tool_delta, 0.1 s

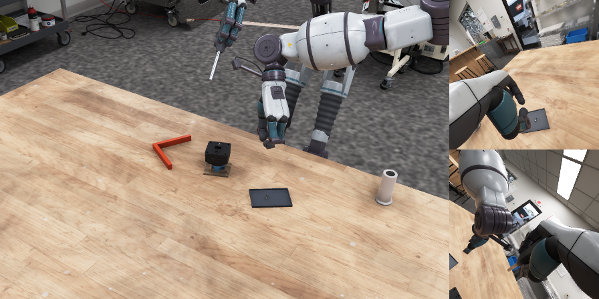R 12 545 1349, -27 75 -60, 27 -54 -80, 24, tips 14 34 152, 34 77 154, 9 80 155. L 132 772 1178, -11 99 -10, -30 6 95, 2, tips 24 -42 133, 27 -74 136, 9 -54 93. Base. Camera 1699, 1 56 83, 100 -3 0

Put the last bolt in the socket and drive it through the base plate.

R498501496498496502485t506530490i498485495m499483493 L488500533501495468499t500499500m500500500 B500500500
